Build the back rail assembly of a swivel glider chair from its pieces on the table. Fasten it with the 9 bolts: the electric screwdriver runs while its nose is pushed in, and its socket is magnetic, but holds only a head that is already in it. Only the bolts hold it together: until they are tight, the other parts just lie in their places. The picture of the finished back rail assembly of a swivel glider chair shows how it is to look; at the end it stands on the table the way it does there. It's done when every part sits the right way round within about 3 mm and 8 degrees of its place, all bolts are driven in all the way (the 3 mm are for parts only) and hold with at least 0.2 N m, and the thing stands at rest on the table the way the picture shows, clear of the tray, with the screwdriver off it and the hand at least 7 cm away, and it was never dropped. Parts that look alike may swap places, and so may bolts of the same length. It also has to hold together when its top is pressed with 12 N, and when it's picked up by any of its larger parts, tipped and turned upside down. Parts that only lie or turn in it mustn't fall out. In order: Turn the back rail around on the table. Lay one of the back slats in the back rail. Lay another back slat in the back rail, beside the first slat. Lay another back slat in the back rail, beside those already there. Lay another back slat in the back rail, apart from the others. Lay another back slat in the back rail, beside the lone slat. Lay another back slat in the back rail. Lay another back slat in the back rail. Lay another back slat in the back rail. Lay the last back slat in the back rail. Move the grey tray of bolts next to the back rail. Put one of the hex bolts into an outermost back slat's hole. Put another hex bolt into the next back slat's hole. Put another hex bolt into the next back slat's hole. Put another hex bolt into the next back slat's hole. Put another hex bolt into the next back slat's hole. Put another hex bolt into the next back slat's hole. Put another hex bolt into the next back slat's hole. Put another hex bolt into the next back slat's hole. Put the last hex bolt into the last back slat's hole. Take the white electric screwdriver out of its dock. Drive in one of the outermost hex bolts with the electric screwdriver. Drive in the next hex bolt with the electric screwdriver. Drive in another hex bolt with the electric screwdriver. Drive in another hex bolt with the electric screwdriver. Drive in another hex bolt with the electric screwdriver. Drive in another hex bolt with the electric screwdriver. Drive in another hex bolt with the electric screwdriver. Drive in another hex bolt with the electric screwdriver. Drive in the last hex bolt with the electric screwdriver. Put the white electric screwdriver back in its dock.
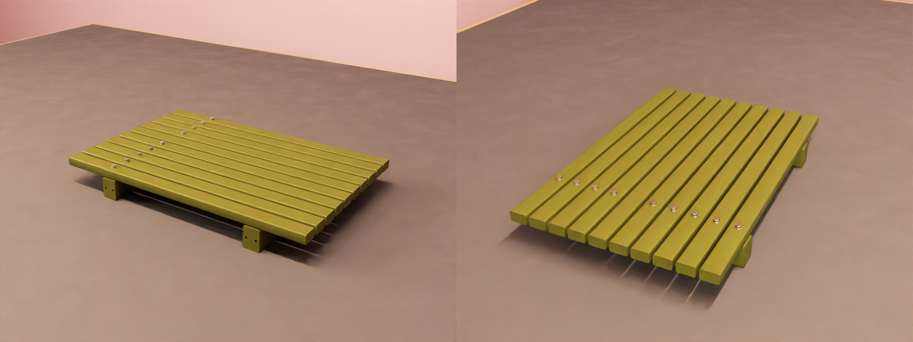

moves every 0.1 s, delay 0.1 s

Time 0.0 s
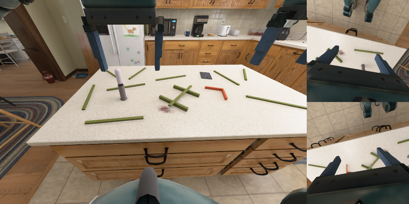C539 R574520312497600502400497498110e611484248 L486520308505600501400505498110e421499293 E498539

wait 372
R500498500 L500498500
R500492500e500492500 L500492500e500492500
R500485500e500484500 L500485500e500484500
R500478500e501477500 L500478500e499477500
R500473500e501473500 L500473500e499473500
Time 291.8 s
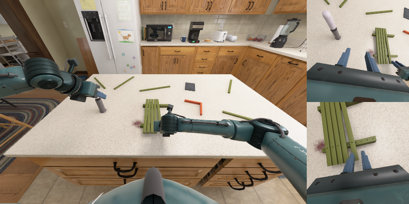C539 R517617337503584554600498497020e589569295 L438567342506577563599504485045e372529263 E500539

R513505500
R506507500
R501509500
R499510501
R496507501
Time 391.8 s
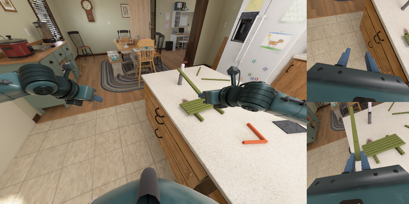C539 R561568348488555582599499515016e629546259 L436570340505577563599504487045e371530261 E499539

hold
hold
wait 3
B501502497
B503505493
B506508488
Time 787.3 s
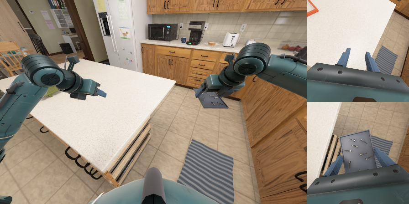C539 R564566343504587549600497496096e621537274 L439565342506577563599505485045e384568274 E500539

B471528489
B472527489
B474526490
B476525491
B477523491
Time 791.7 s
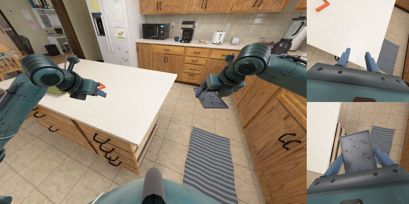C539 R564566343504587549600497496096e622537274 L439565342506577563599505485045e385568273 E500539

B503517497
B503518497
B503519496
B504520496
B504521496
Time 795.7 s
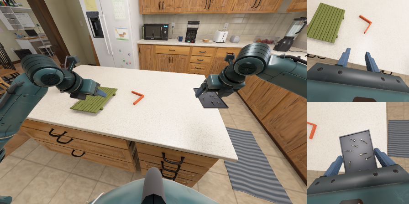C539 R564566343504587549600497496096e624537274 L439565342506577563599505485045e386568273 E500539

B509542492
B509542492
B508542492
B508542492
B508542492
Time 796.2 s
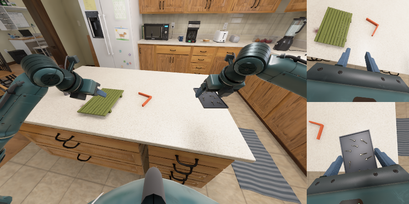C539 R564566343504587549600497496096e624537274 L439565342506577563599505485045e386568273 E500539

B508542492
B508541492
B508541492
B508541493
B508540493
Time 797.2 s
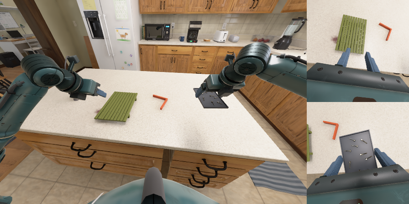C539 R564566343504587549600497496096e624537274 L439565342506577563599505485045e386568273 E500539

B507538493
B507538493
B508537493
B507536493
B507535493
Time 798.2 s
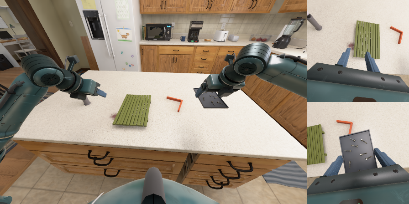C539 R564566343504587549600497496096e623537274 L439565342506577563599505485045e386568273 E500539

B506531494
B506530494
B506529495
B506529495
B506528495
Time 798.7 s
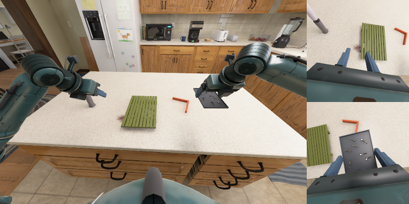C539 R564566343504587549600497496096e623537274 L439565342506577563599505485045e386568273 E500539

B505527495
B505525495
B505524495
B505524495
B504523496
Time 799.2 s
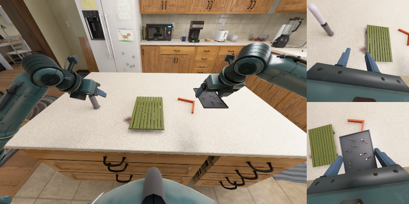C539 R564566343504587549600497496096e621537274 L439565342506577563599505485045e384568274 E500539

B504521496
B504520496
B504519496
B503519497
B503518497
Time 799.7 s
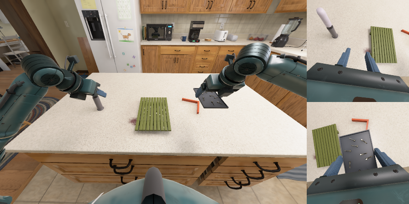C539 R564566343504587549600497496096e621537274 L439565342506577563599505485045e384568274 E500539

B503516497
B503514497
B503513498
B502513498
B502512498
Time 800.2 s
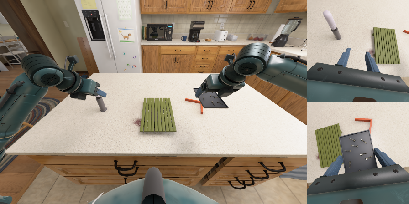C539 R564566343504587549600497496096e622537274 L439565342506577563599505485045e385568274 E500539

B502510498
B502509498
B501508498
B501507499
B501505499
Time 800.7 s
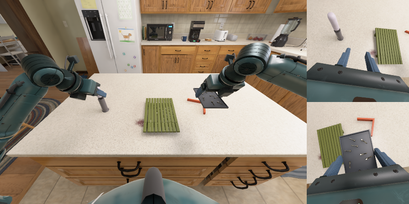C539 R564566343504587549600497496096e622537274 L439565342506577563599505485045e385568274 E500539

B501504499
hold
B500502500
hold
hold
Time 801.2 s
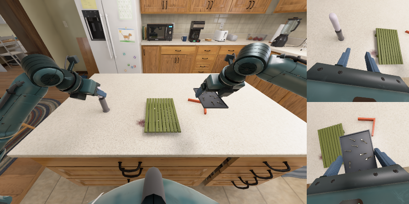C539 R564566343504587549600497496096e621537274 L439565342506577563599505485045e384568274 E500539

hold
hold
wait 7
R500499498
R501502497
R503507496
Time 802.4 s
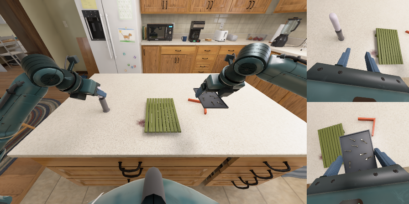C539 R564566343504587549600497496096e622538274 L439565342506577563599505485045e384568274 E500539

R504512495
R505517493
R507523491
R508529490
R509534489
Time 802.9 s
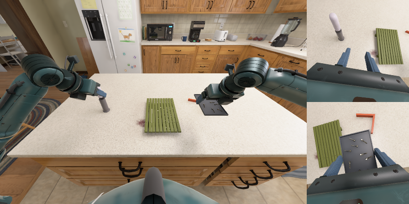C539 R567575340504587549600497496096e624541269 L439565342506577563599505485045e384568274 E500539

R509536487
R510536486500499500500
R511534487
R509533489
R507531491
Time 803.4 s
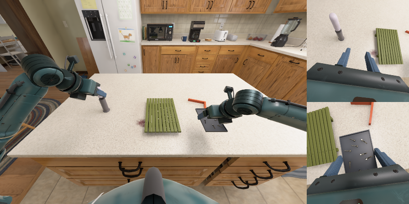C539 R572596334504587549600497497096e629546260 L439565342506577563599505485045e384568274 E500539

R505530493
R505528494
R503527495
R502524496
R500520497
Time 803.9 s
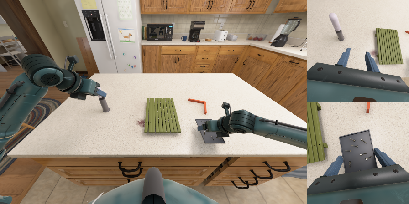C539 R575613331504587549600497497096e629550256 L439565342506577563599505485045e384568274 E500539

R500515498
R499512499
R499509499
R500505500
R500501500
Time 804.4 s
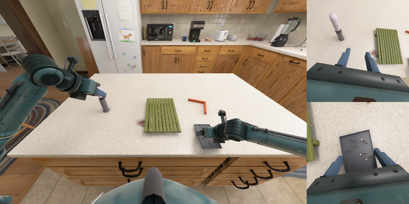C539 R575623331504587549600497497096e629553257 L439565342506577563599505485045e384568274 E500539

hold
R500497499
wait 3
R500498499
R500499499
R500501499
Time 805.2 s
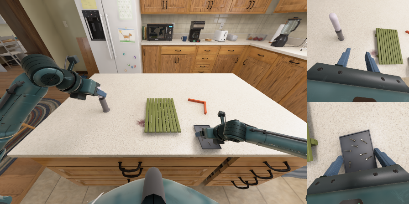C539 R575624331504587549600497497096e628553257 L439565342506577563599505485045e384568274 E500539

R500501499501500501500
R500501499
R500501499
R499501499
R499501499
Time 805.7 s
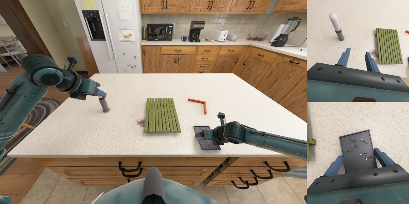C539 R575627331503587549600498497096e628554257 L439565342506577563599505485045e384568274 E500539

R500501499
R500501499
hold
R500498499
hold
hold
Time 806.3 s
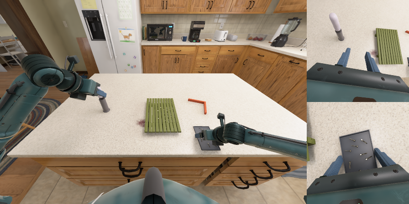C539 R575627331503587549600498497096e628554257 L439565342506577563599505485045e384568274 E500539

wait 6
R500500499500500500514
hold
hold
hold
hold
R500500500
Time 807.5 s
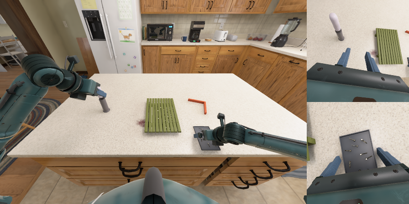C539 R575627331503587549600498497110e628554257 L439565342506577563599505485045e384568274 E500539

R500498500
R500492500
R500486500
R500478501
R500471500
R500466495499498500500
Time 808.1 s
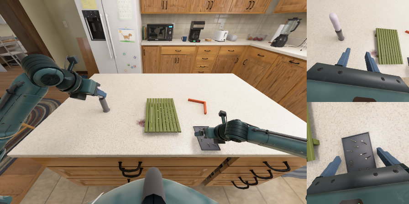C539 R575620331503587550600498497110e630551256 L439565342506577563599505485045e384568274 E500539

R500464490498497500500
R500467486498496500500
R500474485498496500500
R500484487498496500500
R500492490498497499500
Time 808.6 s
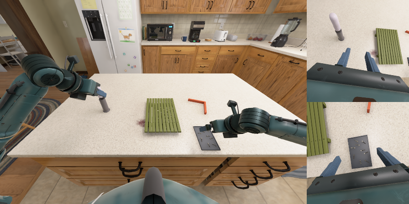C539 R575604325501588547600498503110e632545250 L439565342506577563599505485045e384568274 E500539

R499497495
hold
R500500500
hold
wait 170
R500500501500503500500
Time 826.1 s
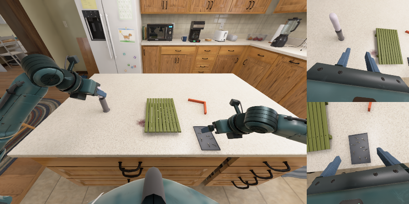C539 R575602323500589546600497505110e632544249 L439565342506577563599505485045e384568274 E500539

R501499502501506500460
R501499503501511499460
R502498504502516499460
R502498506502521499460
R503498506502525498460
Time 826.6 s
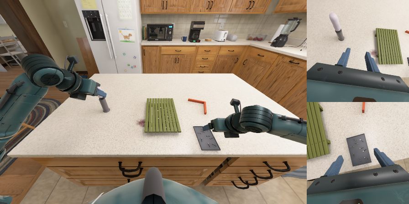C539 R576601324508588547599496489088e631546252 L439565342506577563599505485045e384568274 E500539

R503499506503527497460
R503500506503528497460
R503503505502528498461e484509530
R503505505502527498500
R502506505503527498500
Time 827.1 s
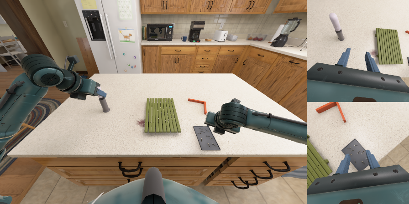C539 R577601326533585540582494443043e625552267 L439565342506577563599505485045e384568274 E500539

R502508504503527498500
R502510504502527497500
R502512504502527497500e480505523
R501514503503527498500e482497522
R501515503503527498500e483495521
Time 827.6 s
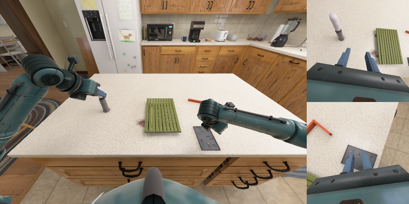C539 R578606327553582522544495410022e614558280 L439565342506577563599505485045e384568274 E500539

R501518502502523498500e484498517
R500519502502519499500e486500513
R500519501501514499500e489499510
R500517501501509499500e492498508
R500513501501504500500e495496505
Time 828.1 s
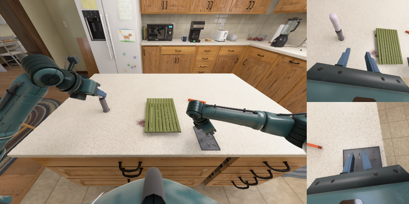C539 R578616328561580502506498400022e606556289 L439565342506577563599505485045e384568274 E500539

R500509500
R500505500
R500503500
hold
hold
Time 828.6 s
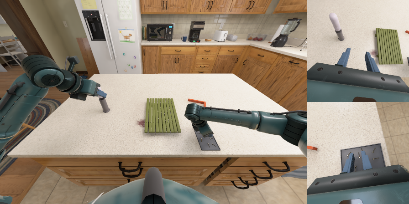C539 R578620328561579501502499400022e605556290 L439566342506577563599505485045e384568274 E500539

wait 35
R500500500500501500497
R500501500e499496502
R499503499500500500494
R499504499
R500505499
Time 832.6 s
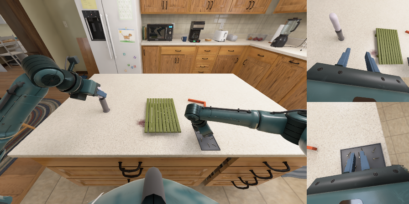C539 R577621328561579500502499400015e605555290 L439565342506577563599505485045e384568274 E500539

R500505500499500500500
R500506500
R500506499
R500505499500500500503e500499501
R500504500
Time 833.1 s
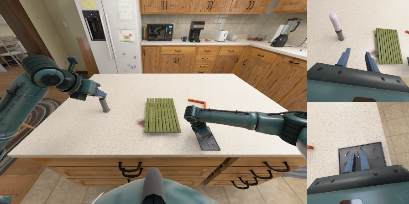C539 R577624328561579500502498400015e604557291 L439565342506577563599505485045e384568274 E500539

R500504501500500500496
R500505500
R500505500
R500504500
R500503500
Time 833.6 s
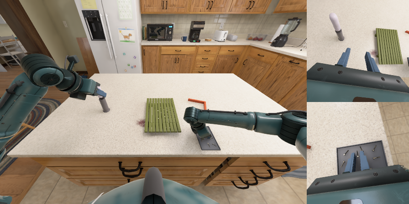C539 R577626328561579500502498400014e603556291 L439565342506577563599505485045e384568274 E500539

R500500500
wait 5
R500500500500500500495
hold
R500500500500500500496
R500500500500500500497
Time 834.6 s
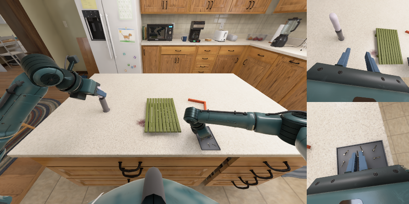C539 R577626328561580500502498400008e603556291 L439565342506577563599505485045e384568274 E500539

hold
hold
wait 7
R500498500
R500494499
R499489499500500501500
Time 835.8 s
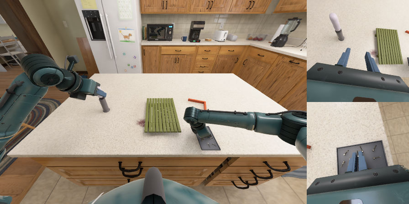C539 R577625328561580500502498400006e603556291 L439565342506577563599505485045e384568274 E500539

R497482500501501502500
R492477501502504503500e501484504
R482476503505507506500e496476508
R471478505507511510500e492478510
R461482507510514514500
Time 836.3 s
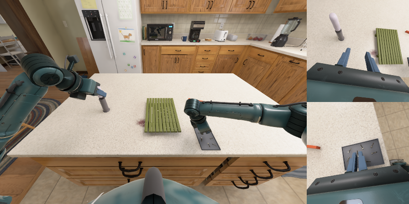C539 R571615328555584500495503400006e604550292 L439565342506577563599505485045e384568274 E500539

R455487509512517516500
R452487510513518518500
R451488511513519519500
R451489511513519519500e488502507
R451492510513519518500
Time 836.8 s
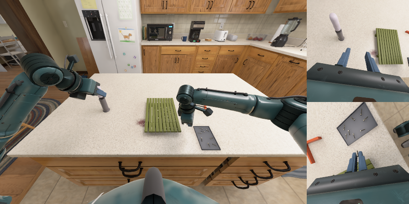C539 R546607334527596508460518410006e598548297 L439565342506577563599505485045e384568274 E500539

R451493510513518518500
R451494510513518518500
R451494510514519519500
R451497510514519519500
R452499511514519519500
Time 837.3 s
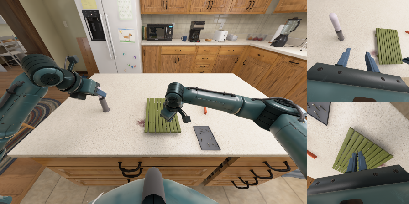C539 R518604340500596527426518435006e590552300 L439565342506577563599505485045e384568274 E500539

R453500511513518518500
R454502511513518518500
R457505510512517517500
R464509508510514513500
R474513507508510509500
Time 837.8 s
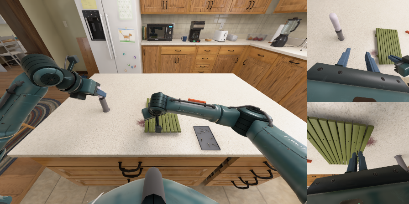C539 R493605347483584551406502466006e578562302 L439565342506577563599505485045e384568274 E500539

R485517504505506506500
R494516502
R498512501501500501500
R500508500
hold
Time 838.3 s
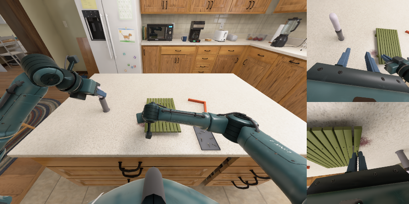C539 R487612349481580558404497473006e572569301 L439565342506577563599505485045e384568274 E500539

R500501500
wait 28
R500501501
R500502501
R499503500
R499503500
